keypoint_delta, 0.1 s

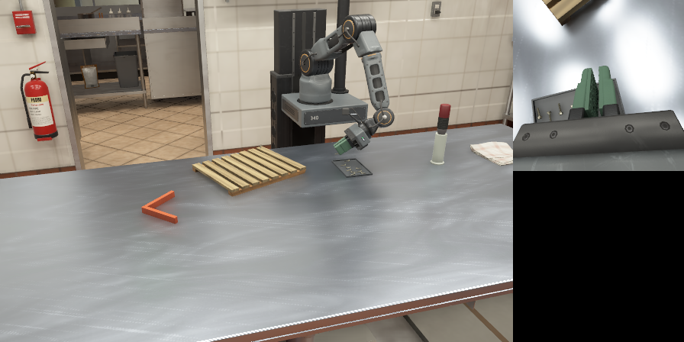R 288 577 1530, -82 57 -7, -8 0 100, 6. Base. Camera 638, -1 40 92, 100 2 0

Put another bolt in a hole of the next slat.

R447476489517525529523526517 B500500500
